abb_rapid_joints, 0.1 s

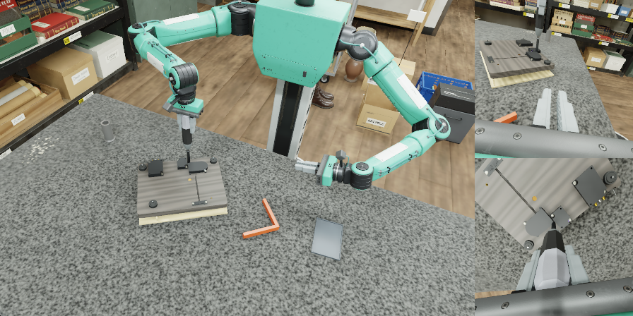R joints 81 47 -79 107 85 -95 54, 568 -225 998, 0 0 -100, 9 -100 0, 32. L joints 24 57 -42 105 136 -56 93, 492 182 928, 0 -98 -22, -100 0 0, 9. Torso joints 657. Base. Camera 1359 272 1751, -67 -25 -69, -40 91 6
T_ROB_R: MoveAbsJ [80.8,47.1,-79.5,106.6,84.7,-95.0,53.7], vmax, fine, tool0;
T_ROB_R: g_MoveTo 32.3;
T_ROB_L: MoveAbsJ [24.3,57.1,-42.2,104.6,135.7,-55.6,93.1], vmax, fine, tool0;
T_ROB_L: g_MoveTo 9.2;
Set_torso [657.1];
Set_base [0.0,0.0,0.0];

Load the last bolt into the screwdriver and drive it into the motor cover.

T_ROB_R: MoveAbsJ [81.0,47.3,-79.4,106.8,84.8,-95.2,53.7], vmax, fine, tool0;
T_ROB_R: g_MoveTo 22.1;
T_ROB_L: g_MoveTo 9.6;
Set_base [0.0,0.1,0.0];
